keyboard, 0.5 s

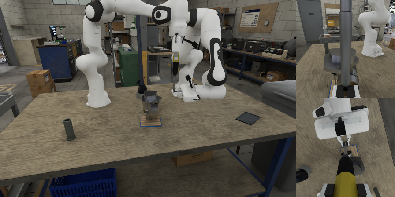R 153 160 930, 0 100 0, -22 0 -98, 30. L 162 369 929, -100 0 4, 4 0 100, 4. Camera 1325, 0 40 92, 100 1 0

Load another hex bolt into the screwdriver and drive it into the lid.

R> r6 x30 L> z15
